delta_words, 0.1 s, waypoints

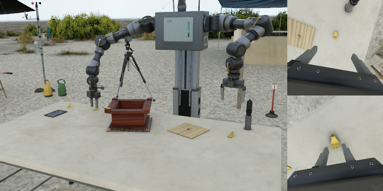R -406 663 2207, 0 100 0, 80 0 -60, 43. L 504 460 1611, 0 100 0, 79 0 -62, 110. Base. Camera 698, -1 26 97, 100 2 0

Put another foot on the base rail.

R right 2 down 14 L right 0 tipaway 0
